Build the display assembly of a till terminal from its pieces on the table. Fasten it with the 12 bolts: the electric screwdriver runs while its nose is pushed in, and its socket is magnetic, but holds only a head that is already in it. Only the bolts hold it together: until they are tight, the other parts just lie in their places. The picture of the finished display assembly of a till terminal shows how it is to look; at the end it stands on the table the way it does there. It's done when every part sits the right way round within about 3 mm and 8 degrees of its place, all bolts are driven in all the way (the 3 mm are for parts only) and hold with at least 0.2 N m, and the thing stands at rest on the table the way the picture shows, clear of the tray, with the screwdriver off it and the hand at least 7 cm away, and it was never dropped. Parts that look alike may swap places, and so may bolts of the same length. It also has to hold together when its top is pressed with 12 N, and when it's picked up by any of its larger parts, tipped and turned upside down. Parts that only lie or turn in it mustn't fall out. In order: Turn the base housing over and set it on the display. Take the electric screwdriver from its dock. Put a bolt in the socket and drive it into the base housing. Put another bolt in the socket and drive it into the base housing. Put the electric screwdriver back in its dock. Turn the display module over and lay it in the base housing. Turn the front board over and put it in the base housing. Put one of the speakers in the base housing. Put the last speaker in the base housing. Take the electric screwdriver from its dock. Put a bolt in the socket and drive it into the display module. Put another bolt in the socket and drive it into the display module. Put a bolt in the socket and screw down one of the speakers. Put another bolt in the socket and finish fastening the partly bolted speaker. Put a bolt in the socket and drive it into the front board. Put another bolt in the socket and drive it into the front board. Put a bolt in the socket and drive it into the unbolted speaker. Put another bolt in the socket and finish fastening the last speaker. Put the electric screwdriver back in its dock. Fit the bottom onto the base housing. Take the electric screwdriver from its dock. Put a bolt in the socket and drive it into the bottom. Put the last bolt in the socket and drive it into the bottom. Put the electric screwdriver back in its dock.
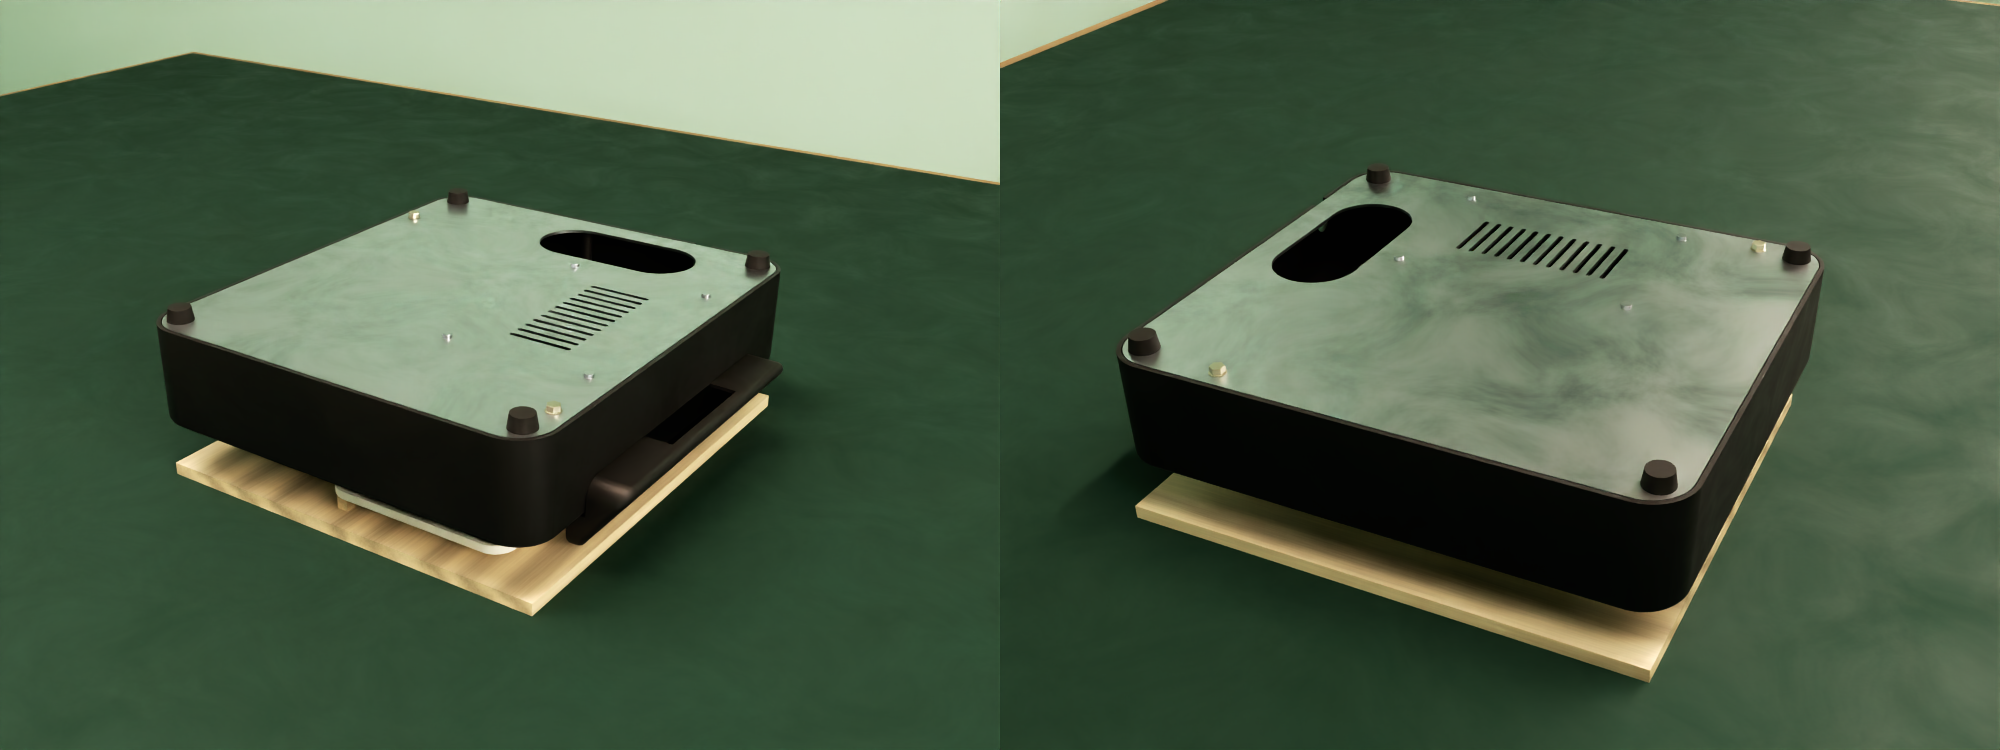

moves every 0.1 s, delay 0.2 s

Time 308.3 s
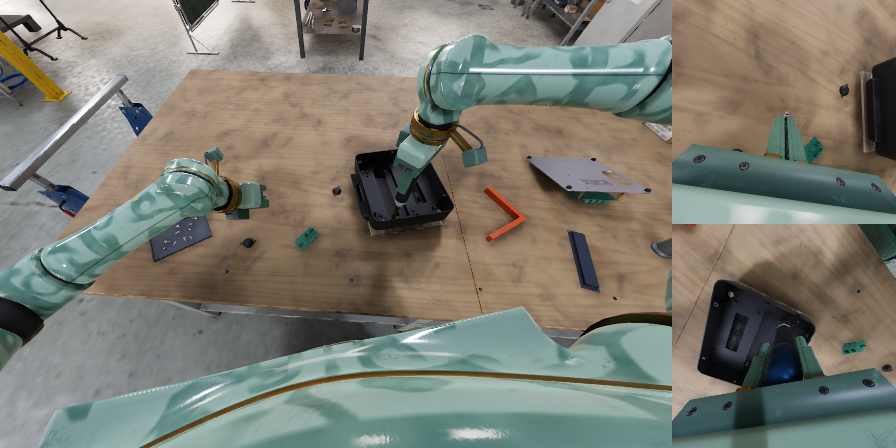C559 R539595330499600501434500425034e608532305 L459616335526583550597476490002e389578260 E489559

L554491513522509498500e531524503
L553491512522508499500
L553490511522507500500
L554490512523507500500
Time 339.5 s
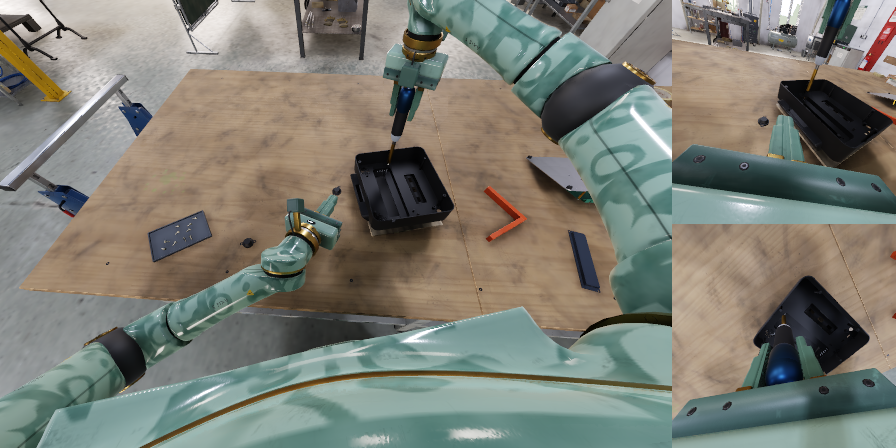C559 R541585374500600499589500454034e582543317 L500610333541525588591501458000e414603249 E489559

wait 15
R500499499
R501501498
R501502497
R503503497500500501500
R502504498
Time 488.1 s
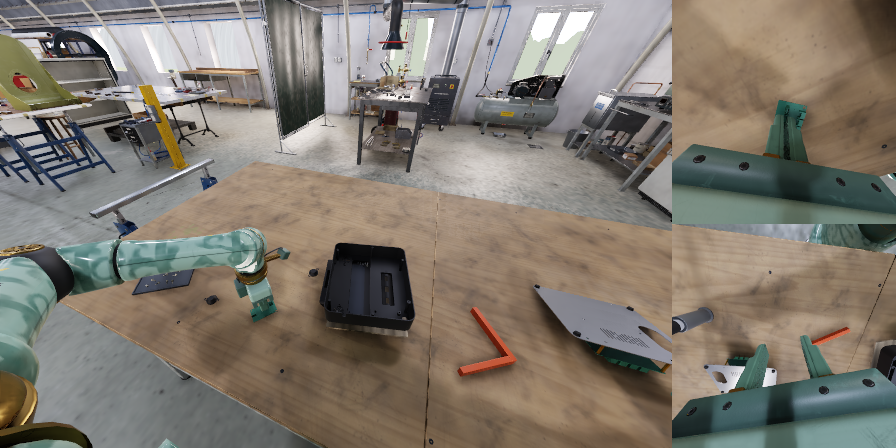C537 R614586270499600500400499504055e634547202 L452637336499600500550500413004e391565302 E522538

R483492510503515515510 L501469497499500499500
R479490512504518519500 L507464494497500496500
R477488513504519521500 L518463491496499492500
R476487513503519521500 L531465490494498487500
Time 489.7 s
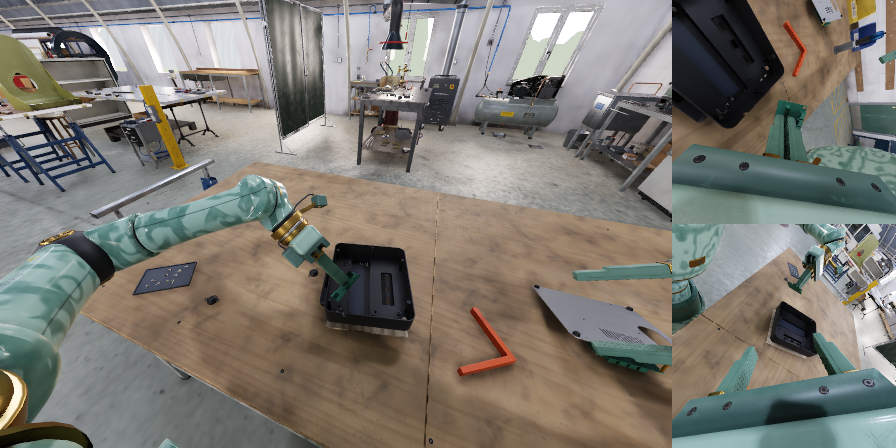C537 R580567291419547534491431572078e633551200 L507589319570565471529437428004e402566311 E522538

R478486512492506524500e492537509 L549469489490498479500
R477488512494505520500e491530511 L547467489490498478500
R476493512496504515500e491526512 L544467488490499478500
R477497511498502509500e491523514 L540471489490499480500
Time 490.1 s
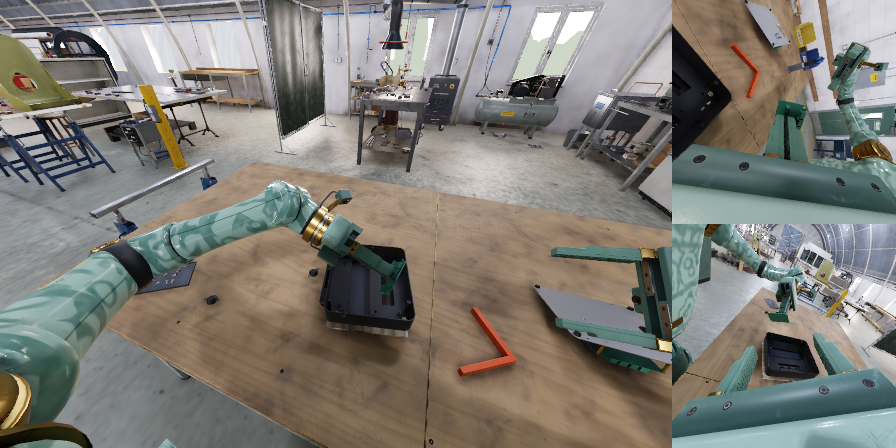C537 R571560296410520539521443579078e631563204 L527576314585538464509421439004e413574314 E522538

R481500509e492518514 L536475492492498483500
R486500506 L526482494494498488500
R491500503500501500500 L515488495496499493500
L507494498
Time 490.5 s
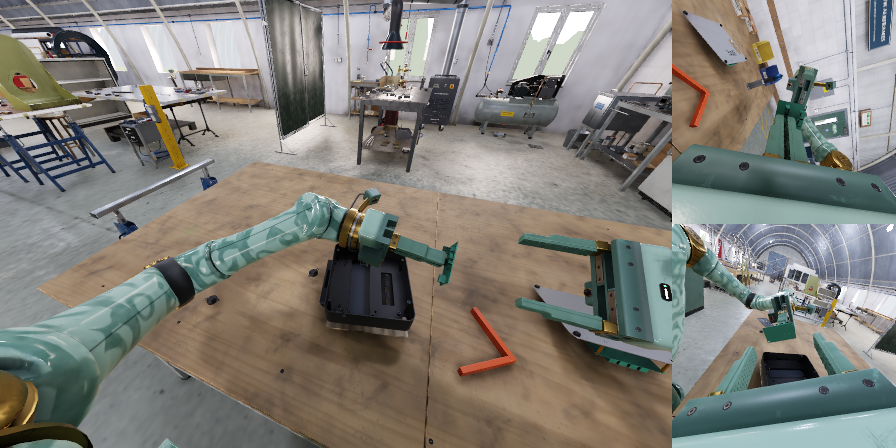C537 R562559301409508541532450580078e628573210 L545564310592508461486414450004e428584313 E522538

hold
L500500500500500499500
hold
hold
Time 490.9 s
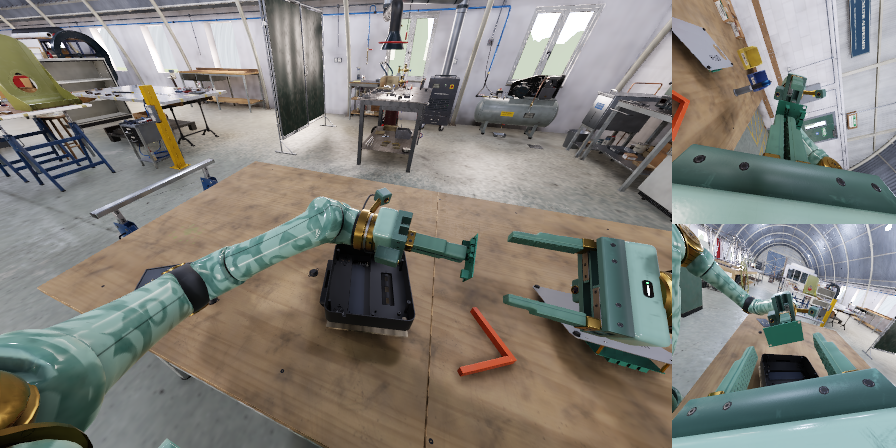C537 R559559302410508542533450580078e627574211 L549561309592501462482414453004e432586313 E522538

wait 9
E492499
E469499
E436497
E403496
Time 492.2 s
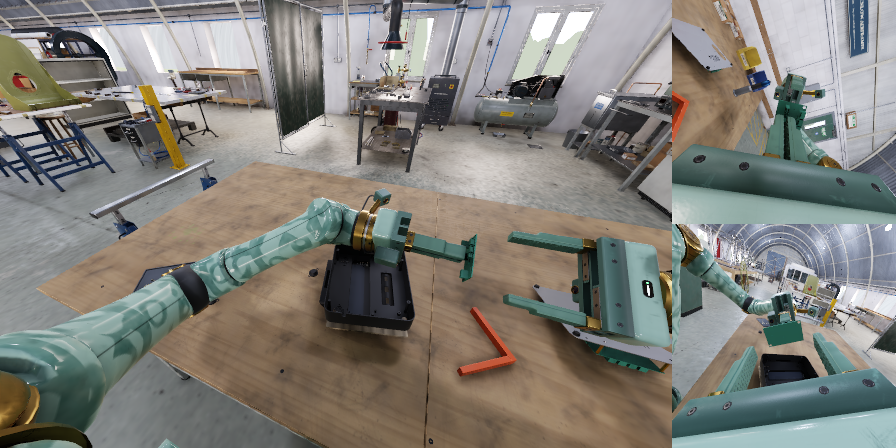C537 R559559302409508541532450580078e627574212 L548561309593500462481414453004e432587312 E522538

E380495
E372495
E382496
E408497
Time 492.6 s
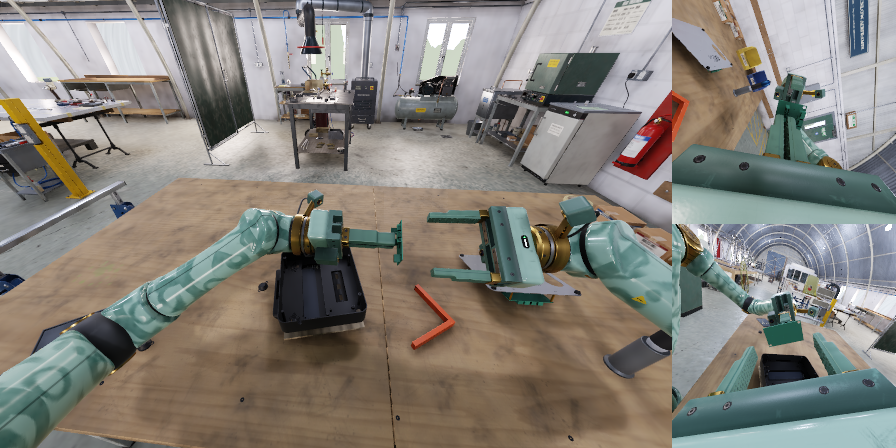C536 R531559317401508509504450587078e625574255 L519561320600500495498414450004e408587284 E502537

E445498
hold
hold
hold
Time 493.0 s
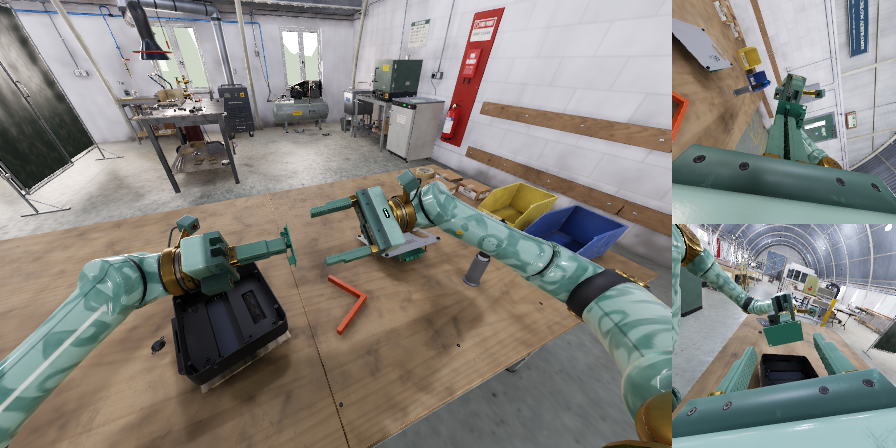C536 R491560322406508466467450580078e603574305 L478562319593500538519414453004e393588240 E477536

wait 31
R500499499
R498500498
R495500498
R491501497
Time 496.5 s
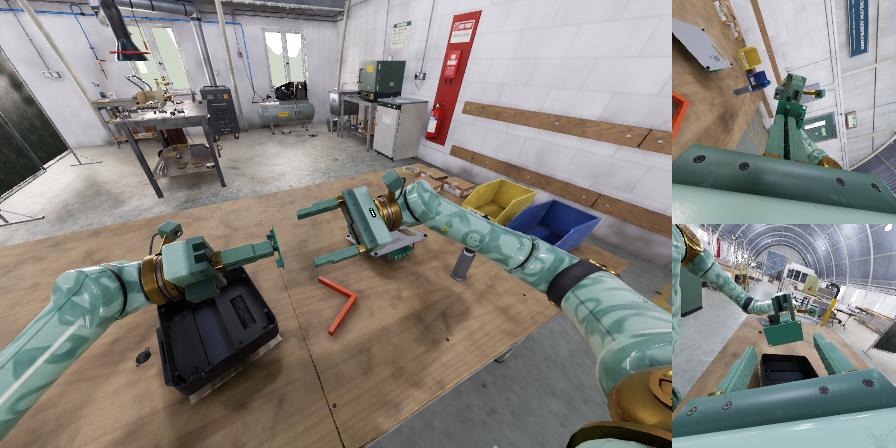C536 R488560321407508463464450579078e600574308 L475562319591500541521414454004e392588237 E475536

R487502496500500499500
R484503494
R483502492
R485501492
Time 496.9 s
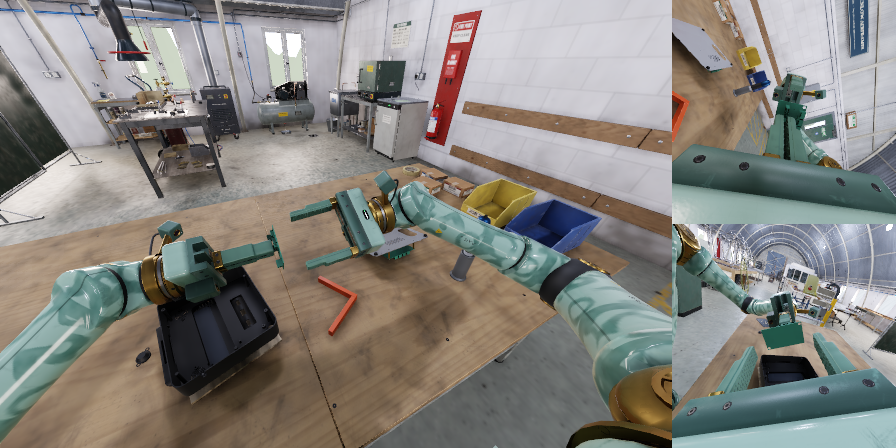C536 R484560320407509463464450579078e598575309 L475562319591500541521414454004e392588237 E475536

R488501493
R493501495
R496501497
hold
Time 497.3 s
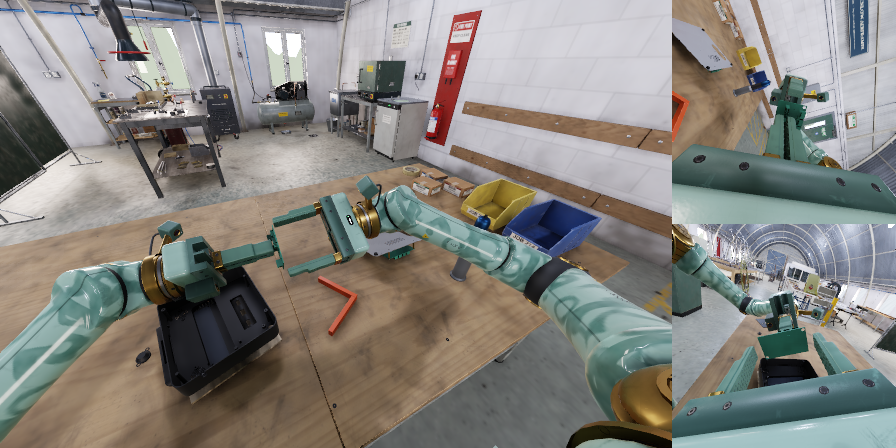C536 R478561318407509463464451579078e593577311 L475562319591500541521414454004e393588237 E475536

hold
hold
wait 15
R500499500500500500460
R500499500500500500460
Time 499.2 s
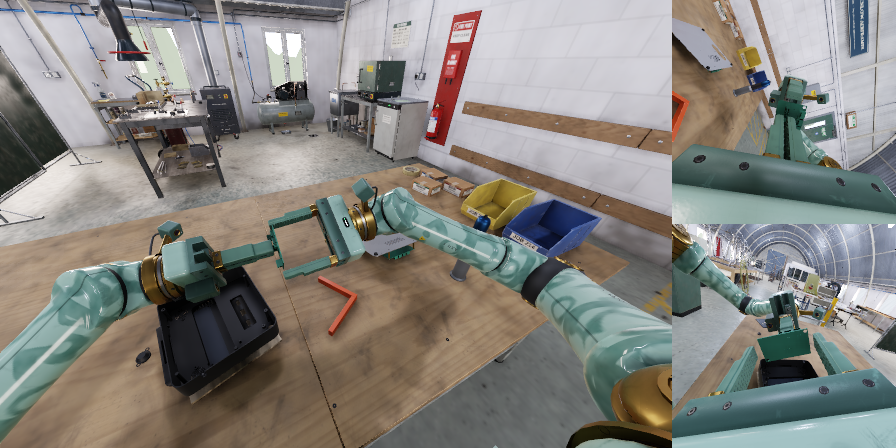C536 R477562317407509463464450579078e592577312 L475562319591500541521414454004e393588237 E475536

R500500499500500500460 L500499500
R500500499500500500490
R500500499500500500490
R500500499500500500490
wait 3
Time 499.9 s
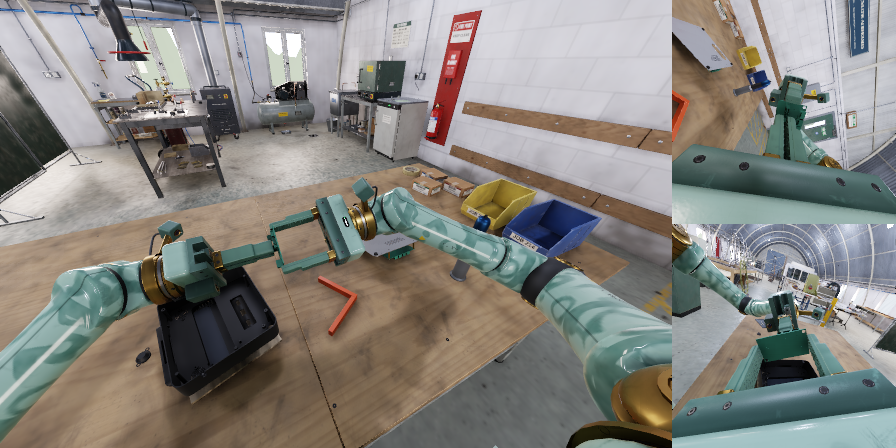C536 R476562317407509464464450579063e592577312 L475562318591500540521414454004e392588237 E475536

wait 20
L500499500500499500518
hold
hold
hold
L501500499
hold
L500500499
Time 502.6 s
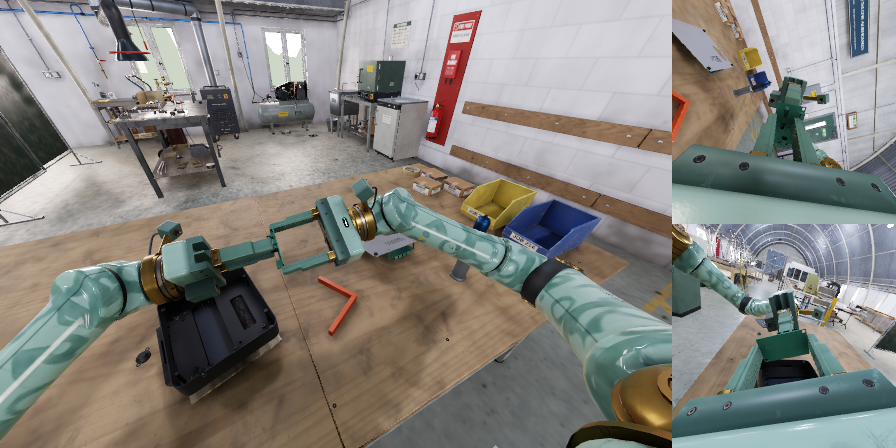C536 R476562317407509463464451579063e592577312 L475562319591500541521414454022e392587237 E475536

L497499498
R500500499501500500500 L492499495
R499500499502499500500 L483498491e496505489
R498501499505499500500 L475499487499500501500
R497504499513497500500 L468503483496500505500
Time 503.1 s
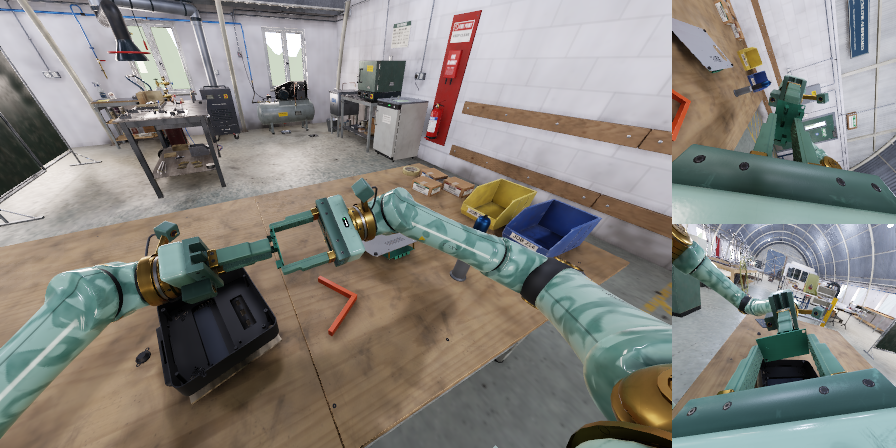C536 R476562317407509464464450579063e592577312 L474562318591500541521414454022e391587235 E475536

R496508498523495501500 L464507478492500509500
R494512499532492502500 L460511474487499514500
R492514499539490503500 L456515472483498519500
R491515499542488503500 L454518472481498521500
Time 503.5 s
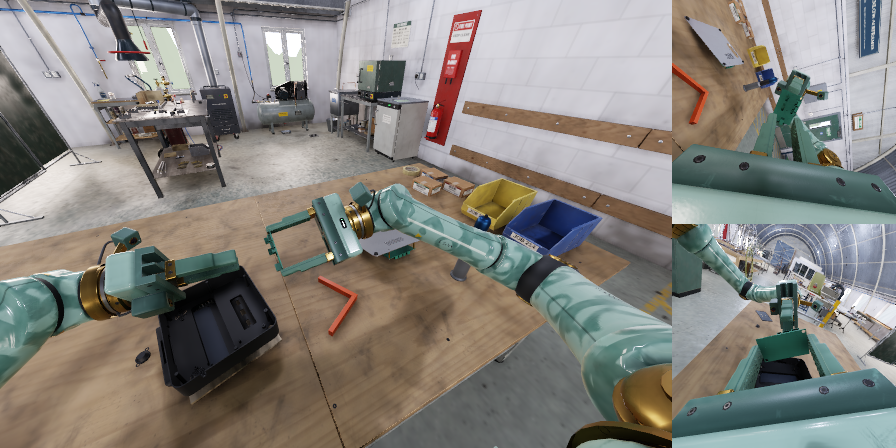C536 R475563317409516462461436566063e590577313 L461563311591509542527413460022e384584226 E475536

R491515499542486503500 L454520471480497522500
R491516499541484502500 L453519470480496523500
R491516499540482502500 L452518470480495523500
R492516499539480503500 L451517470481494523500
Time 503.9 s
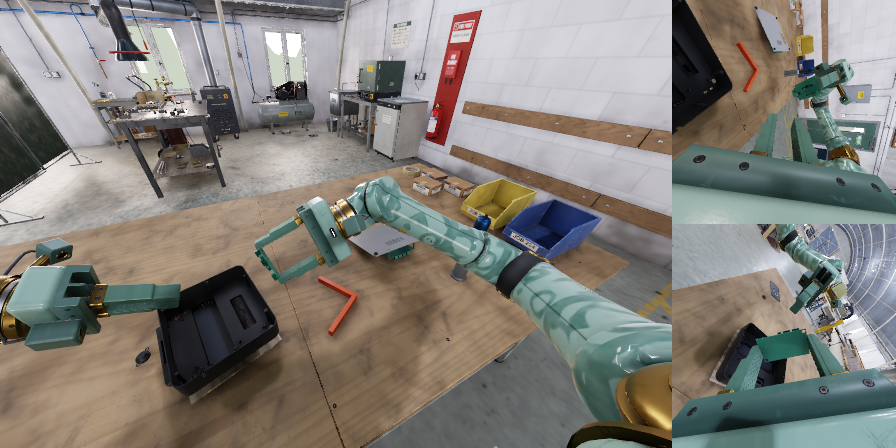C535 R472570317414535461458410511063e583577316 L442570299581544538553417484022e373568213 E475536

R493516499538478503500 L450517470482494524500
R493514499537476502500 L449516470482494524500
R492514499536474501500 L448514469483492524500
R492515499535472501500 L448513469484491525500
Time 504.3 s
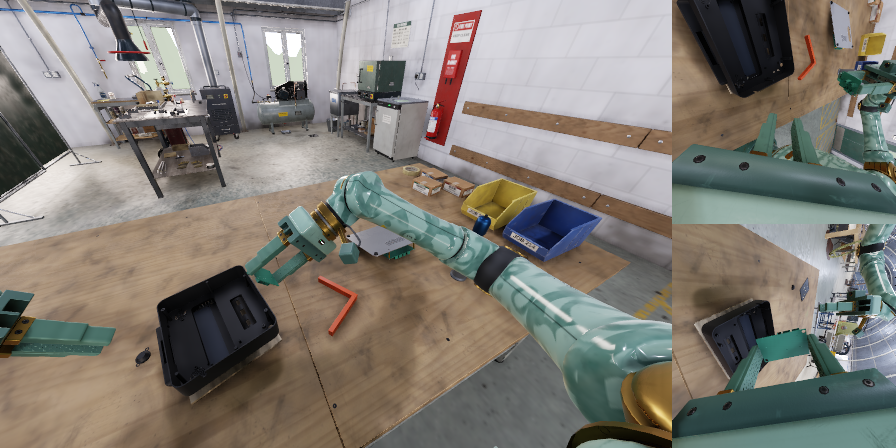C535 R468577316424553463469420449063e574577319 L421578287558577528578438509022e369556205 E475536

R493515500533471501500 L450512469485492525500
R494514500531469500500e475498503 L452511471486492524500
R494513501530468500500 L457510474487492521500
R494514500528466499500 L468507480490494516500
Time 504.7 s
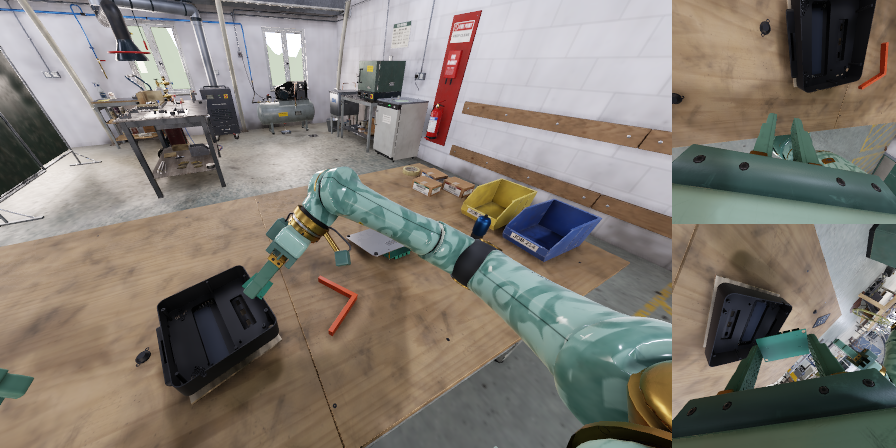C535 R464583316437570467501458409063e564575322 L400583274525596513591472530022e368549199 E475536

R494515499527465499500 L479503487494497511500
R493514499525463498500 L491501494
R493513499523462498500 L498501498
R494512499521461497500e472497497
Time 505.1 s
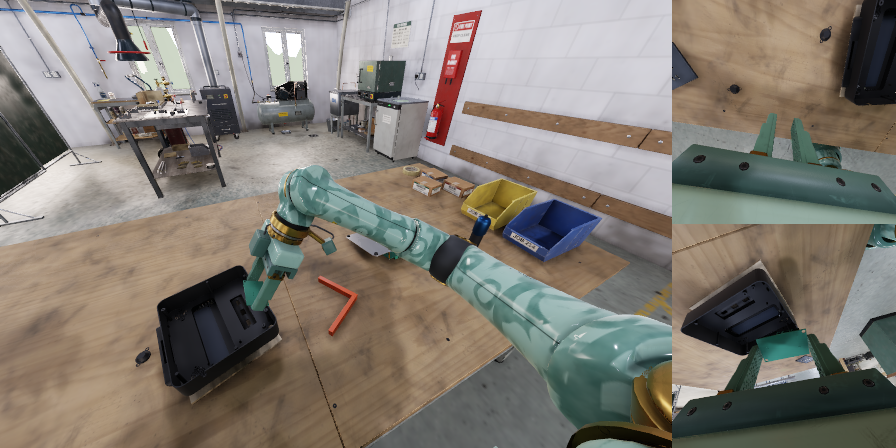C536 R462590316453584472547497412063e553574323 L386586265502600501592498540022e368547196 E475536

R494513499519461497500
R494513499517460496500
R493514499515459495500
R493513500513458494500
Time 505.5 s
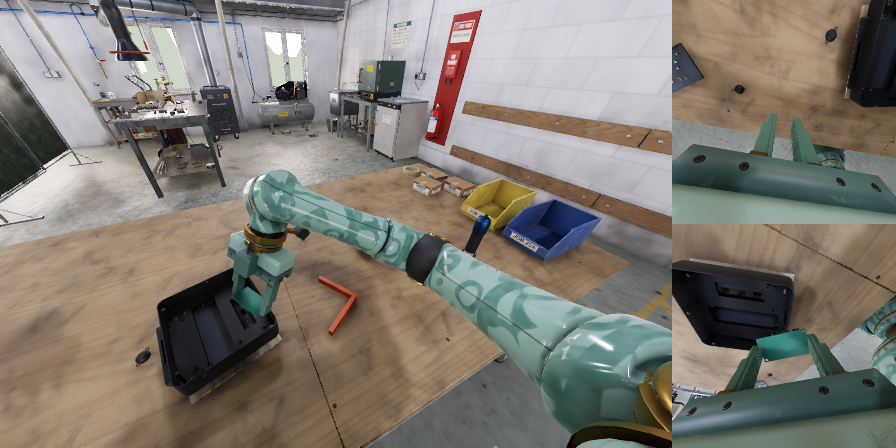C536 R459596316471593477588516455063e541572322 L385587265500600500592500540022e368547196 E475536

R493512500511458494500e471499490
R494513499509458493500
R495515498507461493500e477498490
R496518499505470494500
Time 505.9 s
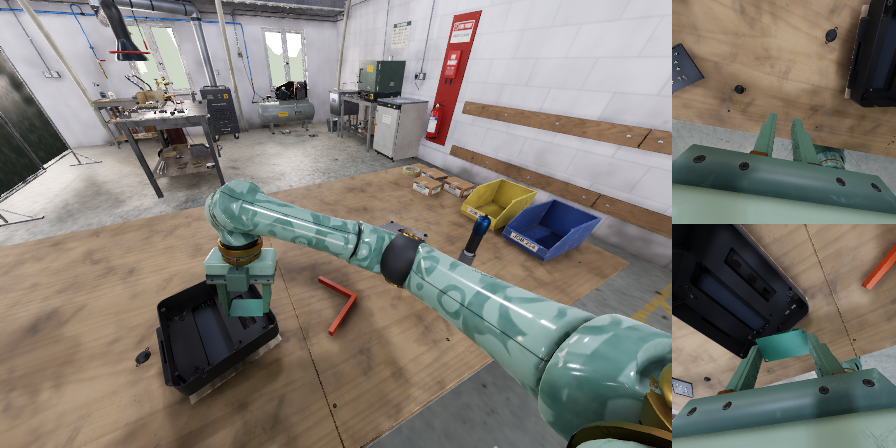C535 R456602316492598484598511517063e529570319 L385587265500600500592500540022e368547196 E475536

R498519501504479496500
R500517501502488498500
R500511501
R500505500
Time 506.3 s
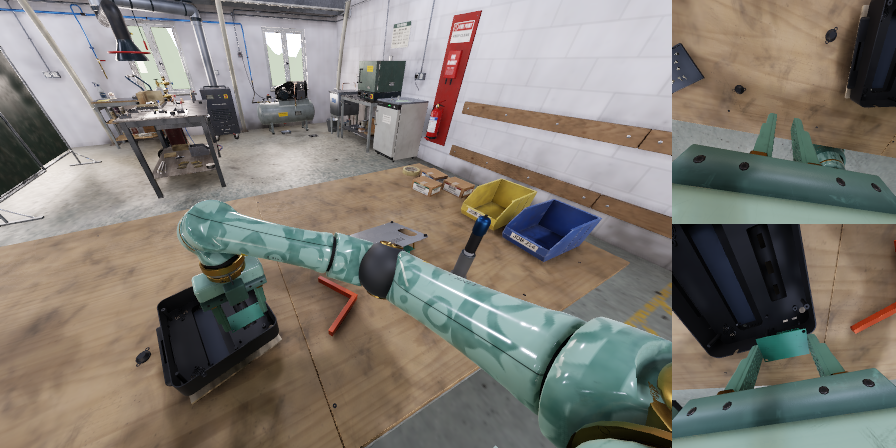C535 R455609316506599492580500560063e521572315 L385587265500600500592500540022e368547196 E475536

L500499499
hold
hold
hold
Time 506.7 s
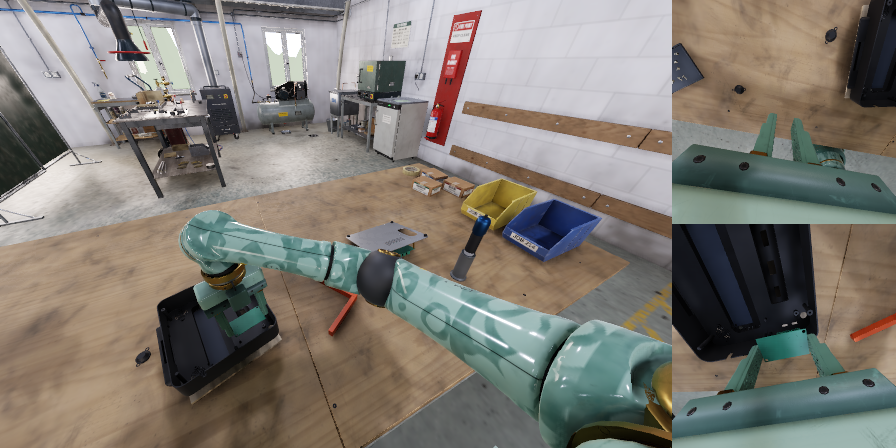C535 R455613316507599493578499563063e521574313 L385587265500600500592500540022e368547196 E475536

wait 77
R500500500
R500504499501500502500
R499510499501500504500
R500520499501500505500
R500527500502500504500
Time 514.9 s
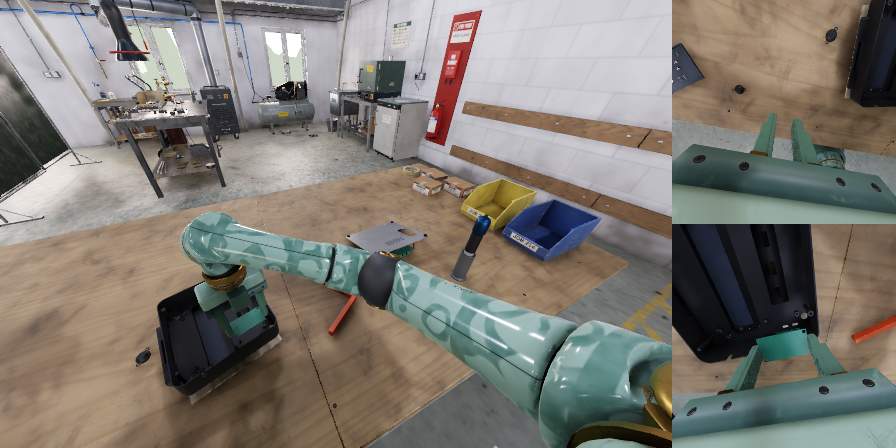C535 R454614316505600493578500563063e521575313 L385587265500600500592500540022e368547196 E475536

R501528499
R502523499
R501516499500500501500
R501509500
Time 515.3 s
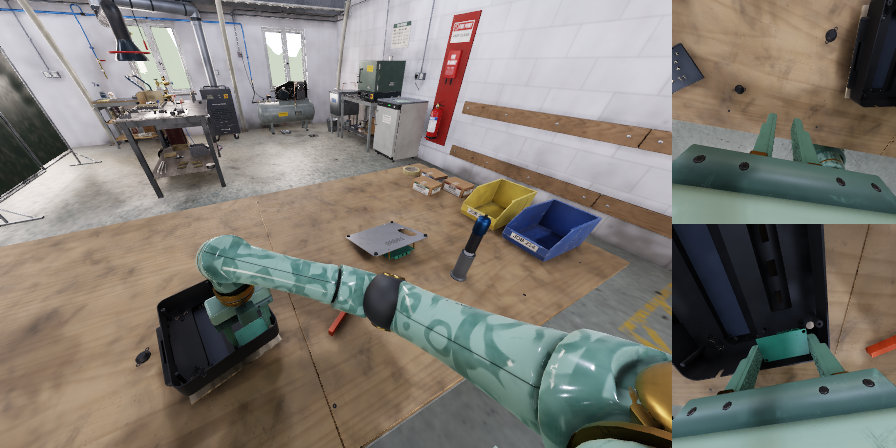C535 R454625316501600495578503563063e524584309 L385587265500600500592500540022e368547196 E475536

hold
R500500500
hold
hold
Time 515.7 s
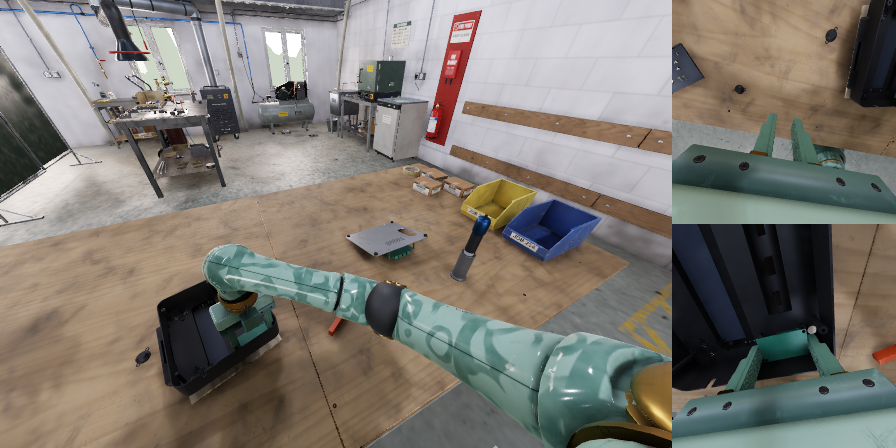C535 R455628316500600495578503563063e525587307 L385587265500600500592500540022e368547196 E475536

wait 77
R500502500
R500506500501500500500
R500507499
R500505499
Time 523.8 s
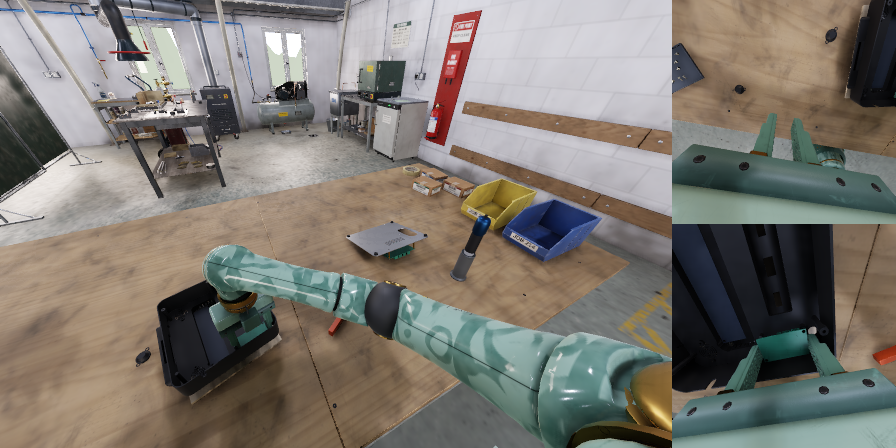C535 R454629316500600495578503563063e524587307 L385587265500600500592500540022e368547196 E475536

hold
R501503500
hold
R502502500
hold
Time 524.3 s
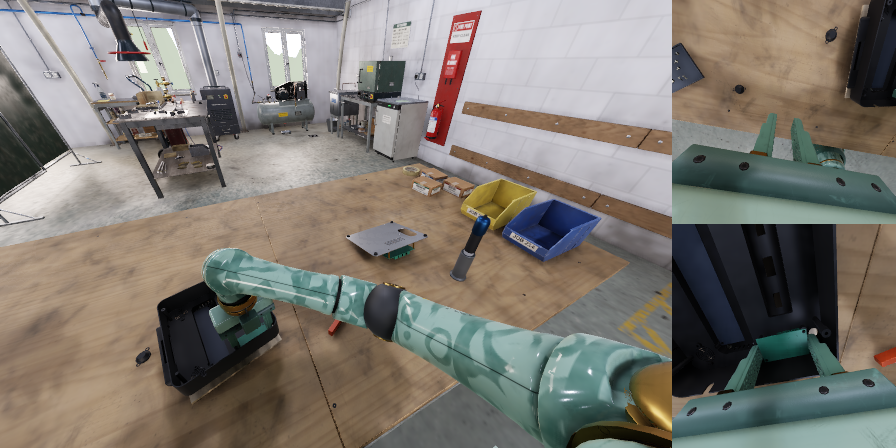C535 R454630316501600496578502563063e524588307 L385587265500600500592500540022e368547196 E475536

R503502500
hold
R503502500
R503502499
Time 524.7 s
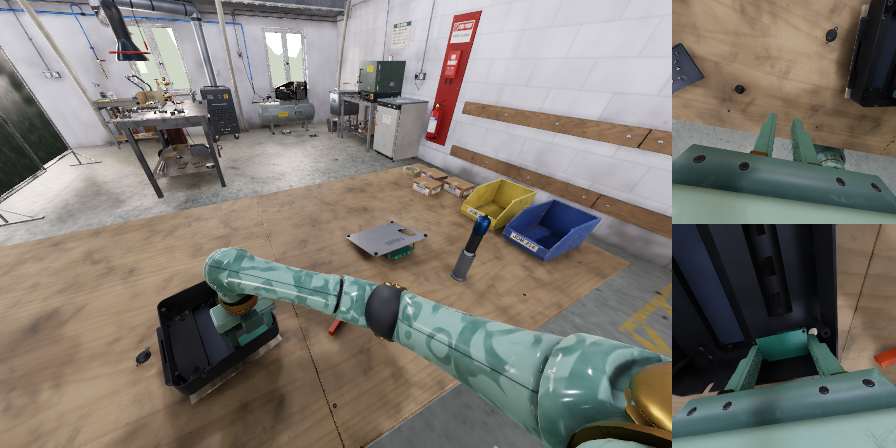C535 R455630316500600496578503563063e525588307 L385587265500600500592500540022e368547196 E475536

R503502499500500499500
R503502499
hold
R503503498
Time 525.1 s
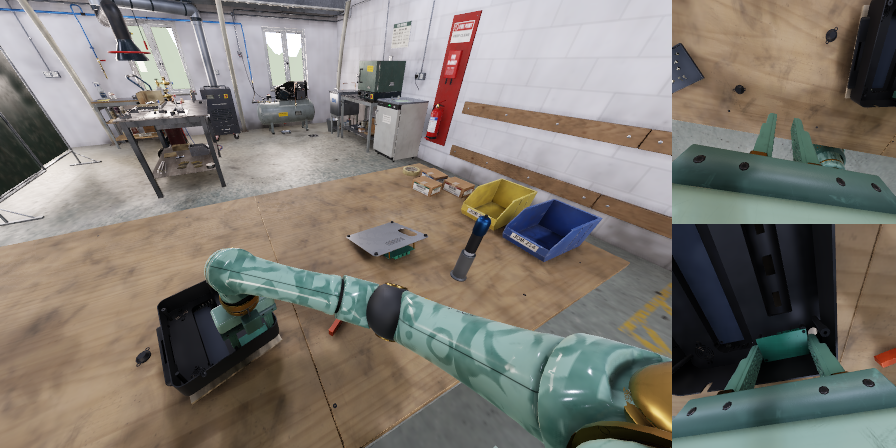C535 R455630316500600496578503563063e525588307 L385587265500600500592500540022e369547196 E475536

R503503499499500498500
R502503499498500497500
R501503499498500497500
R501503499498500497500
R500502499498500497500
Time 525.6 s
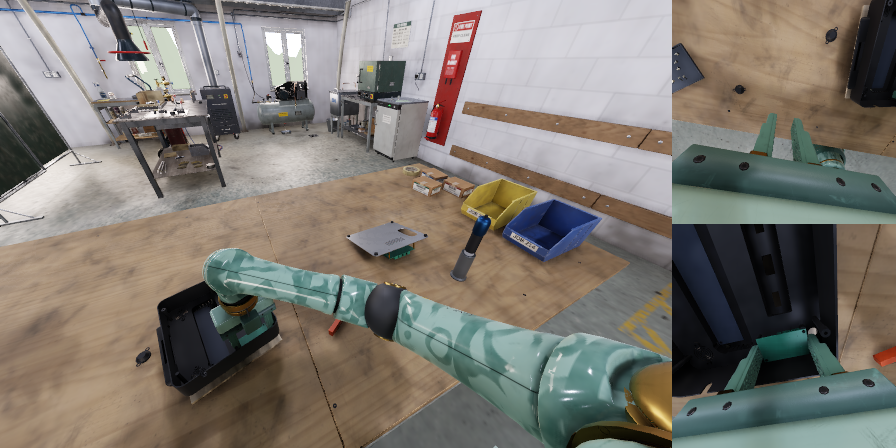C535 R455630316502600495578501563063e524587307 L385587265500600500592500540022e369547196 E475536

R500502500
R500502500499500498500
hold
R501502500
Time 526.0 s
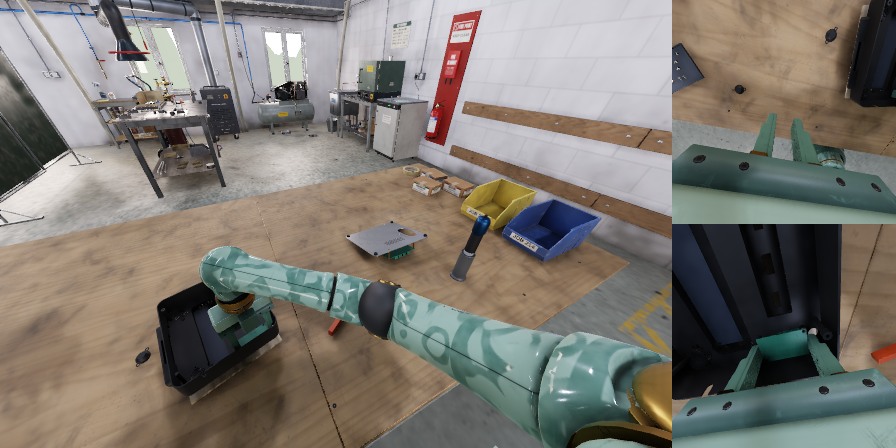C535 R455630316506600493578500563063e522586307 L385587265500600500592500540022e368547196 E475536

hold
hold
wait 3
Re505474520
hold
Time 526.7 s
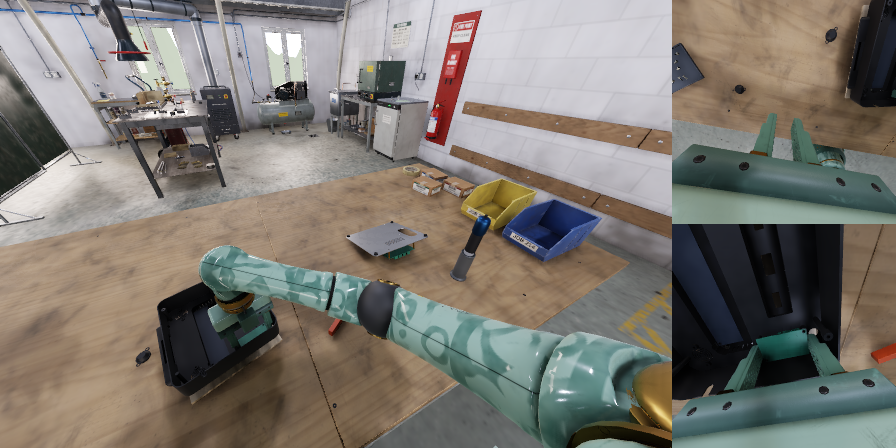C535 R455630316506599492578500563063e521586307 L385587265500600500592500540022e368547196 E475536

hold
hold
hold
hold
